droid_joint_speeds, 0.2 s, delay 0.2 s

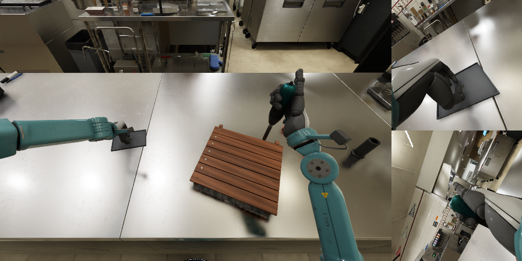R joints 6 12 0 124 -119 17 -117, 515 -180 351, 46 79 40, 87 -50 0, 0, tips 66 96 78, 20 29 79, 5 25 65. L joints 85 40 -118 73 41 -33 96, 621 299 11, 6 -16 -98, -94 -34 0, 2, tips 18 -34 107, 18 -59 108, 6 -43 74. Torso joints 296. Base. Head 0 48. Camera 152 0 589, 67 0 -74, 0 -100 0

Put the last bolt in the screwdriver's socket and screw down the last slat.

[0.00, 0.00, 0.00, 0.00, 0.00, 0.00, 0.00, 1.00, 0.000, 0.000, 0.000, 0.000, 0.000, 0.000, 0.000, 0.000, 0.000, -0.02, -0.01, 0.00, -0.03, 0.00, 0.02, 0.00, 0.98, 0.000, 0.000, 0.000, 0.000, 0.000, 0.000, 0.000, 0.000, 0.000, 0.000, 0.000, 0.000, 0.00, 0.00, 0.00]
